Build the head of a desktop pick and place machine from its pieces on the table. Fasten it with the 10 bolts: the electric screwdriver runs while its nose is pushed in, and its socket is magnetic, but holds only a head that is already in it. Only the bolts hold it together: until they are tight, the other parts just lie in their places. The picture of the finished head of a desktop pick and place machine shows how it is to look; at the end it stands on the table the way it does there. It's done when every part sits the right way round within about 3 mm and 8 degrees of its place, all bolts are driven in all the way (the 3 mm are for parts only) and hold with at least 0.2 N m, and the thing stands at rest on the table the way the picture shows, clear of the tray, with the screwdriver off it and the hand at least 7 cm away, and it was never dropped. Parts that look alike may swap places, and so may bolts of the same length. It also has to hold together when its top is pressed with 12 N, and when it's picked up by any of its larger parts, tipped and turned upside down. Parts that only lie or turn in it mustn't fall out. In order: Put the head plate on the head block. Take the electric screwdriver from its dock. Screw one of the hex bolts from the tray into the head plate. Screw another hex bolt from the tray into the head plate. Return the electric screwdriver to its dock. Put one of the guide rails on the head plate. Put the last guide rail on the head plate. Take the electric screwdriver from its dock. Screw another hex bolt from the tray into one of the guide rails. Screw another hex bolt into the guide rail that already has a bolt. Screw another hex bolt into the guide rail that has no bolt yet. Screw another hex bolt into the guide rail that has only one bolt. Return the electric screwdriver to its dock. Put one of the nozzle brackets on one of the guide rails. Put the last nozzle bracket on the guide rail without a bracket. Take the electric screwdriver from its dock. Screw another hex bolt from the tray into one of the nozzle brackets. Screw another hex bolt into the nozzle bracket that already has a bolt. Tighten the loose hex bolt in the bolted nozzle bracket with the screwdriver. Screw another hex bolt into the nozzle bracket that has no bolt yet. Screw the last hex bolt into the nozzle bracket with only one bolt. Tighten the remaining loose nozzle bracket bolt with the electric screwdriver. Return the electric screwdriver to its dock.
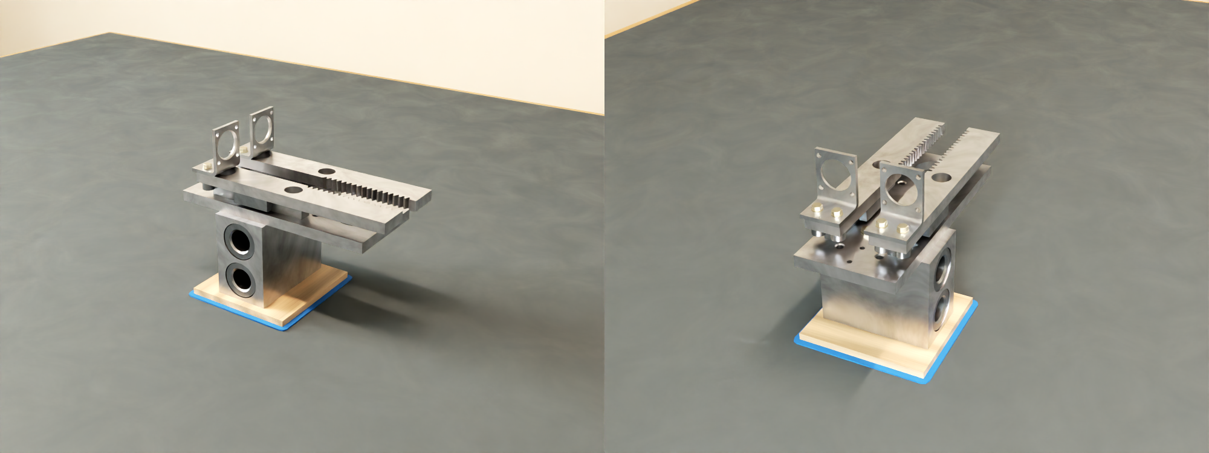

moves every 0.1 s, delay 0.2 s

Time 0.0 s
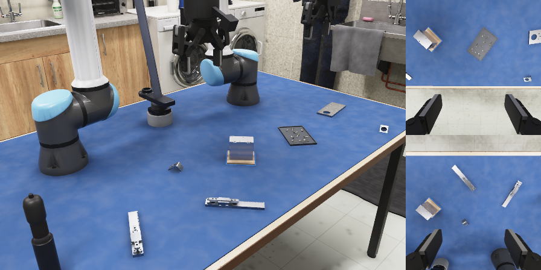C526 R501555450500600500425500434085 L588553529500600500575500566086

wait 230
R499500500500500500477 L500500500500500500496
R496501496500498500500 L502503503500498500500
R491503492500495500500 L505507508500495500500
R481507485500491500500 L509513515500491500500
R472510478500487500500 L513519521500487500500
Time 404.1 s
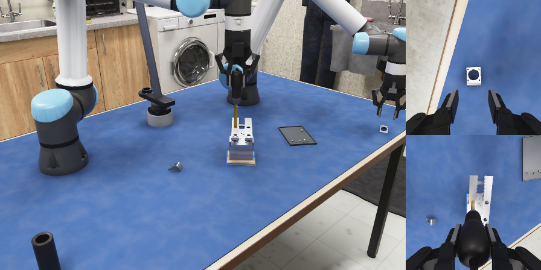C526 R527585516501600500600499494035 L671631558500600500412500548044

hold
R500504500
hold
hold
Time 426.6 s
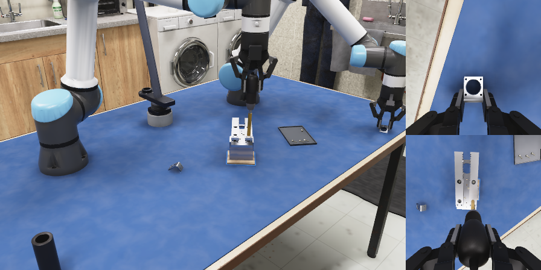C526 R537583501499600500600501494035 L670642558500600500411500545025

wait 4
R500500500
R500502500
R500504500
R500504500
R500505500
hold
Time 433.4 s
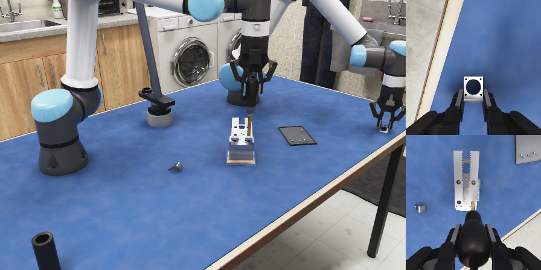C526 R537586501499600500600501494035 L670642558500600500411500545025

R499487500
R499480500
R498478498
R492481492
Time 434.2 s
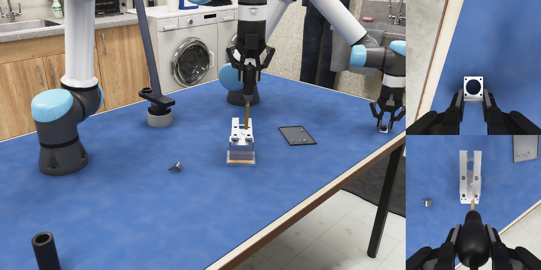C526 R531575496500600500600500493035 L670642558500600500411500545025

R465498464500502500500
R465498465500502501500
R465497465499503501500
R466498465
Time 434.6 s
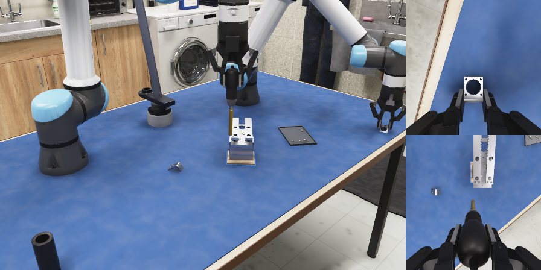C526 R517574481500600501599500490035 L671642558500600500411500545025

R466498465499502500500
R465498464500503500500
R465498464
R464498463499502501500
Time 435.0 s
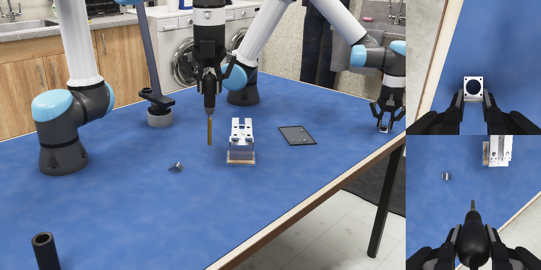C526 R501573466501600500599499486035 L670642558500600500411500545025

R464498464499503501500
R466497465
R465498464499502501500
R465498464499503501500
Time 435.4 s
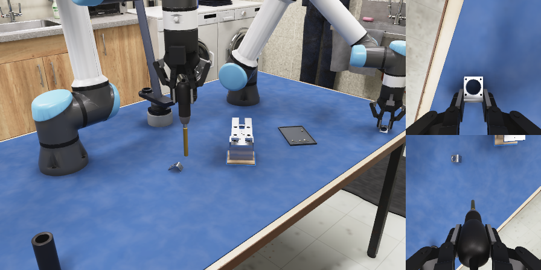C526 R486573450501600500598499482035 L670642558500600500411500545025

R466498465500503500500
R465498464500502500500
R465498464499502501500
R466498465499502501500
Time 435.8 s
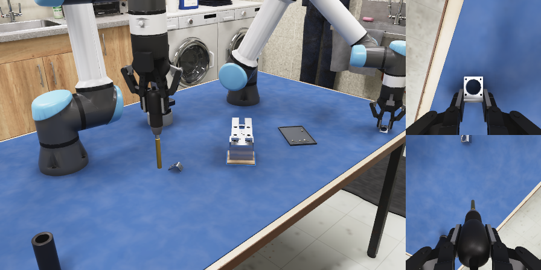C526 R470572434501600500598499479035 L670642558500600500411500545025

R465498464500502500500
R466498465500503500500
R465498463499503501500
R466498464499502501500
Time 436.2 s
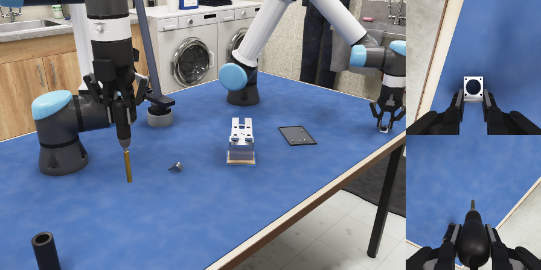C526 R455572418501600500597499476035 L670642558500600500411500545025

R466498465500502501500
R466499465500502500500
R465499464499503500500
R466499465
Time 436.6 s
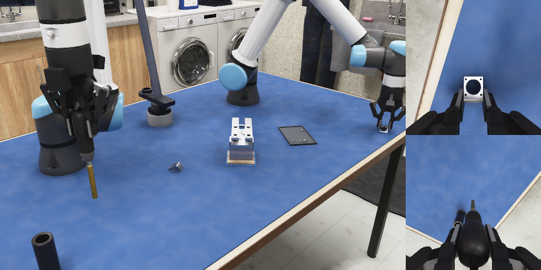C526 R439571403501600500596499472035 L670642558500600500411500545025

R470500468500502501500
R476503475500502500500
R484506484
R493508493
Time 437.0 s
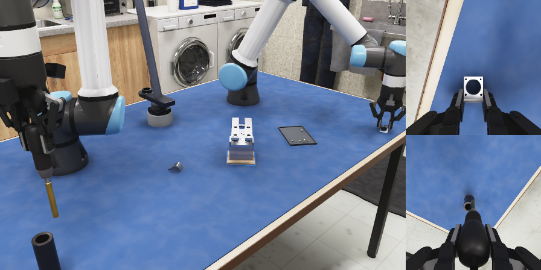C526 R425572388501600500595499469035 L670642558500600500411500545025

R498510498
R500507500
R500504500
hold
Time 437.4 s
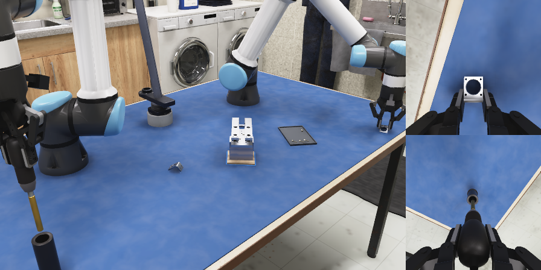C526 R422575385501600499595499468035 L670642558500600500411500545025

hold
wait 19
R500500500
R500502500
R501505500
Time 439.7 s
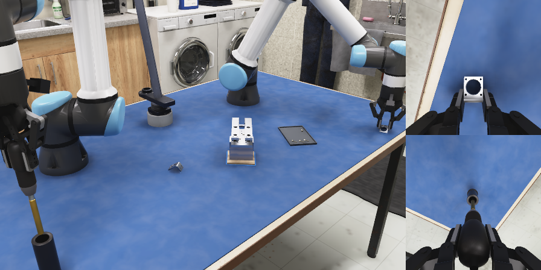C526 R422576385501600499595499468035 L671642558500600500411500545025

R501510500
R500516500
R500522500
R500527500
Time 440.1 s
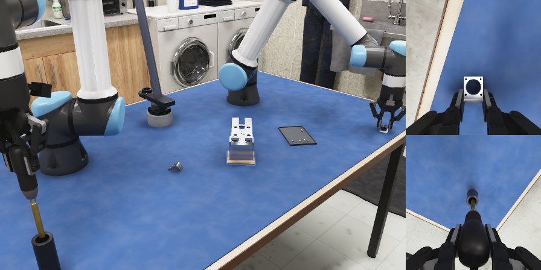C526 R422580385501600499595499468035 L670642558500600500411500545025

R500531500
R500533500
R500532500
R500526500
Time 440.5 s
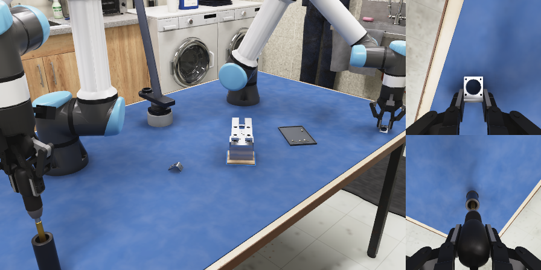C526 R422593385501600500595499468035 L670642558500600500411500545025

R500519500
R500512500
R500506501
R500503500
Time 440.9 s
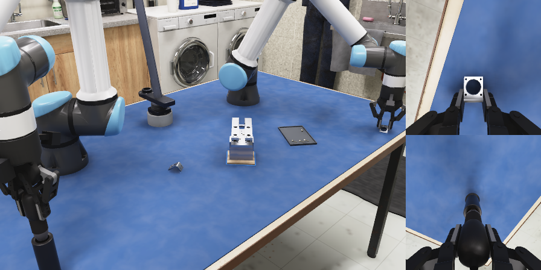C526 R422603385501600499595499468035 L670642558500600500411500545025

hold
R501501500
hold
hold
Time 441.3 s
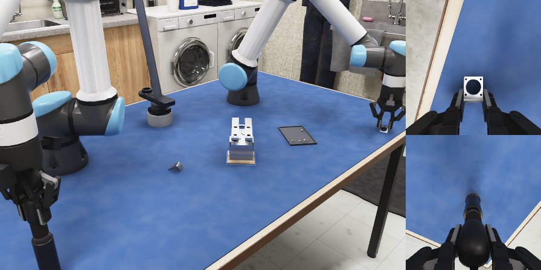C526 R422605385501600499595499468035 L670642558500600500411500545025

hold
hold
hold
R501501500500500500521
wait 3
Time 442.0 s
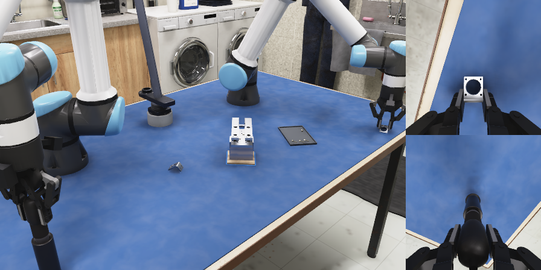C526 R422605385500600499595500469056 L670642558500600500411500545025

hold
hold
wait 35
R500495500 L500498500
R500488500 L500495500
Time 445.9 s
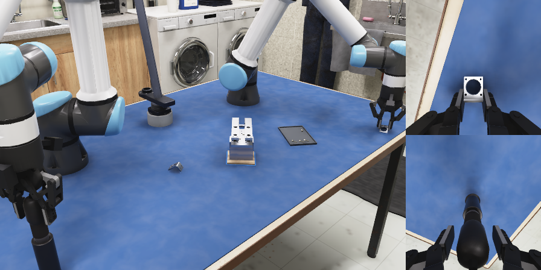C526 R422605385500600499595499468056 L670642558500600500411500545025

R500477500 L499490499
R501466501500501500460 L498485498499500500500
R507463505501503500460 L491483495497499501500
R513465511503505501462 L481484491494499502500
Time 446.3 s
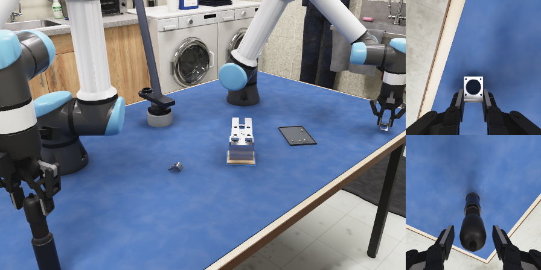C526 R423595385500600499595499468051 L670638558500600499411500545025

R521472518505507501500 L471485486491499503500
R528481524506509502500 L462487482488499504500
R533489528506511502500 L457488479486499504500
R536494530507512502500 L455488478485499504500
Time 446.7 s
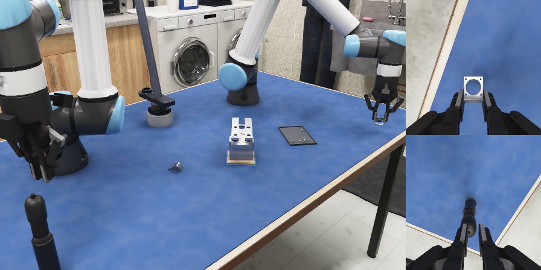C526 R431583393499600505591503458013 L658631552497599487410503544025

R537497531508512502500 L455489478485499505500
R538499531508512503500 L455489478485499505500
R538499531507512502500 L455488478484498505500
R537499531507512502500 L456488478485498505500
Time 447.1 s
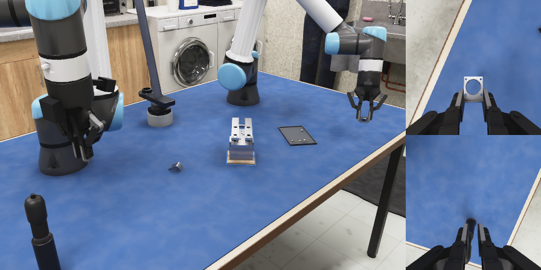C526 R447581406497599515582511443013 L638626542492594466409507541025

R536499531507512502500 L456488479485499505500
R537499530507511502500 L456488479485499504500
R537499531507511502500 L455488478485499504500
R537500531508512502500 L455489478485499505500
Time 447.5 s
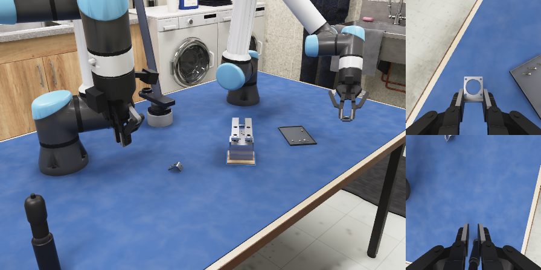C526 R463580420496597525570520431013 L619621533488583446407510537025

R537499530507512501500 L456489479484499505500
R537500531507512501500 L455488478484499505500
R537499530507512502500 L456488478484499505500
R537500530508512502500 L456488478484499504500
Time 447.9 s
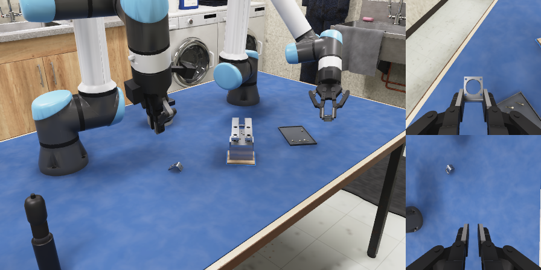C526 R480580433498594534556529422013 L599615523484569429406512532025

R538500531508512501500 L455488478484499504500
R537500531507512501500 L455488478484499505500
R537502530507512502500 L455488479484500505500
R537503530507512502500 L455488479484500505500
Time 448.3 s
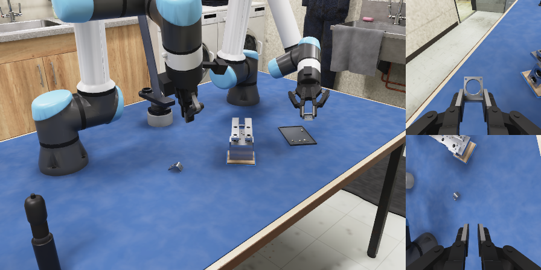C526 R496580447502590544540539417013 L580610514483551416405513527025

R538503531507513501500 L454488478484499505500
R538503531507512501500 L455488479483499504500
R537503530507512502500 L459489481484500504500
R538504530508512502500 L462490482485500504500
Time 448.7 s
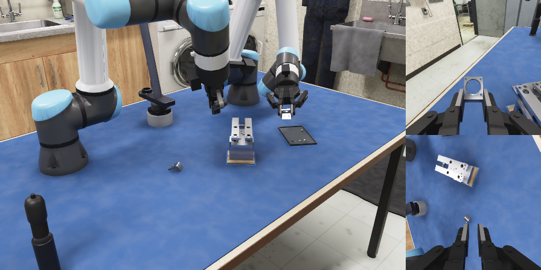C526 R512581460507586551524549416013 L560604505482531407403513523025

R537503529507512501500 L472492486489499503500
R538503530507513501500 L481495491493499502500
R537503531507512501500 L490498495496500501500
R534504528506511501500
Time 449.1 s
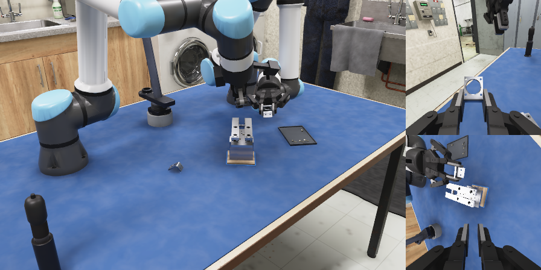C526 R529582474514580558506558419013 L547601499482516403403512520025

R529505525505510501500
R522507521504507500500
R514509516503504499500
R508510511
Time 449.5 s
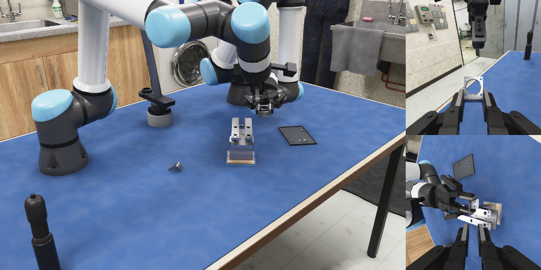C526 R541584485520576561494563423013 L546601499482514403403512520025

R503508506
R501506504
R501503502
hold
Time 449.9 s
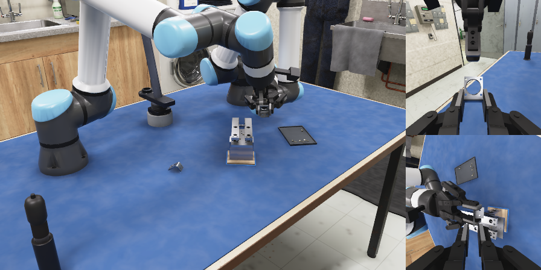C526 R543587489521575562493565424013 L547601499482514403403512520025

hold
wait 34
R500502502
R501505504
R502509506
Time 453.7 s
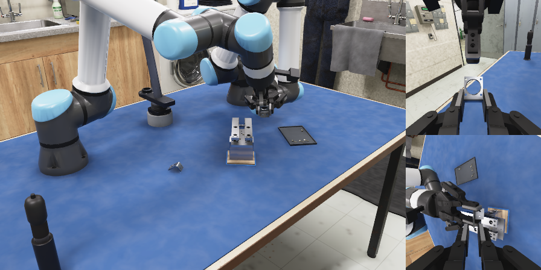C526 R543588489521575562494565424013 L547601499482514403403512520025

R503511508
R503511509
R503510508
R502507506
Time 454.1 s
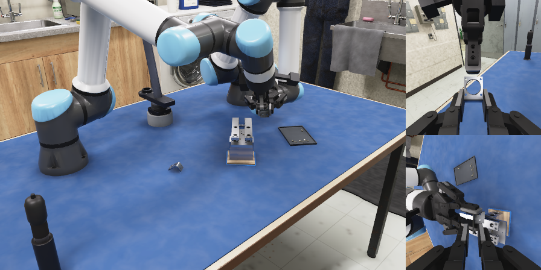C526 R544592492521575562494565424013 L547601499482514403403512520025

R501505504
hold
R500501501500500500487
hold
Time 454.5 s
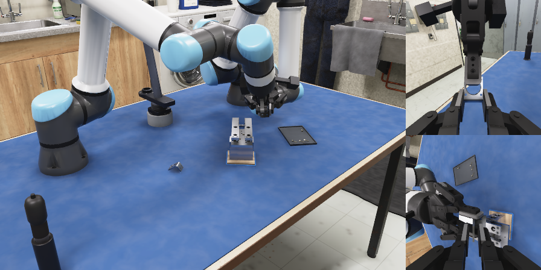C526 R545595494521575562493565424013 L547601499482514403403512520025

R500500500
hold
hold
hold
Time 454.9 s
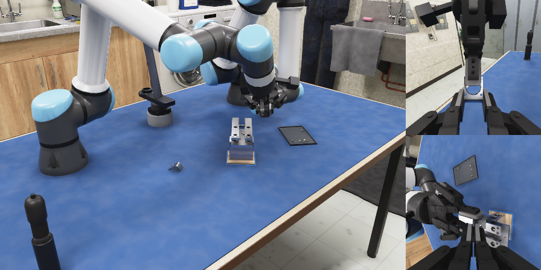C526 R545595494521575562493565424002 L547601499482514403403512520025

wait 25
L500500500500500500515
L500500500500500500507
hold
hold
hold
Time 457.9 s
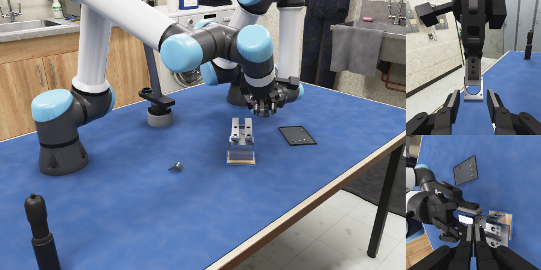C526 R545595494521575562494565424002 L547601499482514403403512520033

L500500502
L501499506
L503498512
L505497519
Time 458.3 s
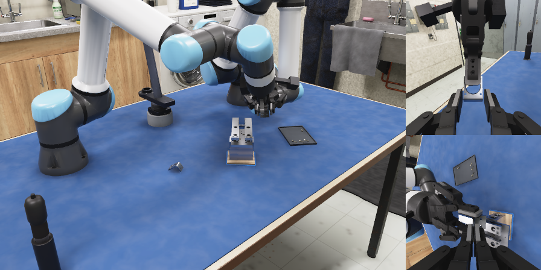C526 R545595494521575562494565424002 L547601500482514403403512520032

R499500500499500500500 L508497524
R499501501497500501500 L512498526
R498503503494500502500 L517498526
R496505504490499503500 L523499525
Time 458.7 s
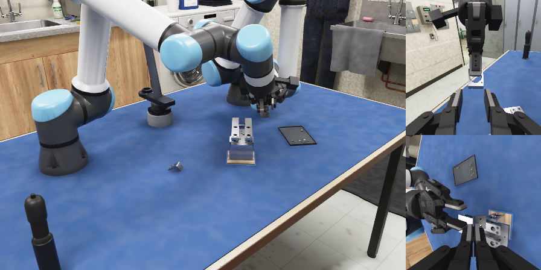C526 R545595494521577561493563423002 L550599510482514403403512519032

R494507504488499504500 L524499522
R494507505486499505500 L523500520
R494507506485499505500 L518500515
R494507506485499505500 L512500510
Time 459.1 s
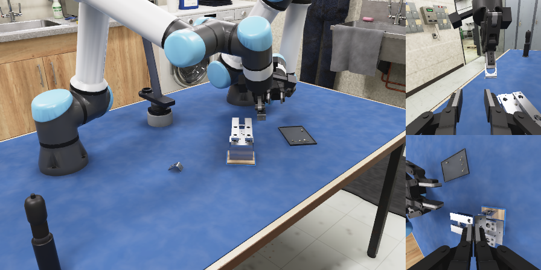C526 R542598496516587547491549413002 L560599520482514403403512519032

R494507505486499504500 L506500505
R493507505486499504500 L503500502
R493507505486499505500
R493507506486499505500
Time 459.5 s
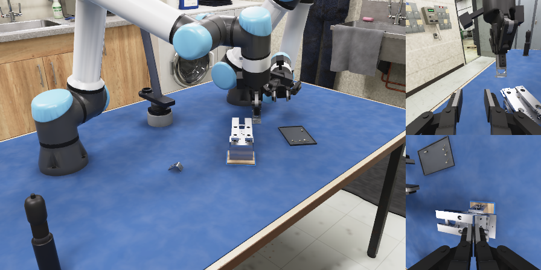C526 R540601498509596528490529405002 L564599523482514403403512520032

R494507505486499505500
R495507505486499504500
R496509504489499503500
R496511503492499503500
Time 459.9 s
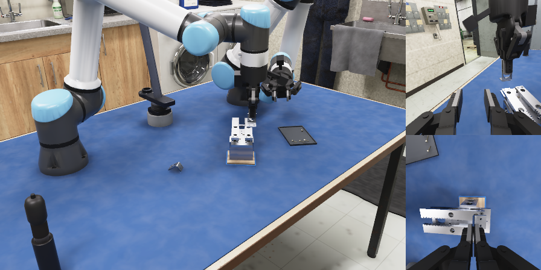C526 R537604501502600508490508401002 L564599523482514403403512520032

R498512502
R500511501498500500500
R500509500
R499507500
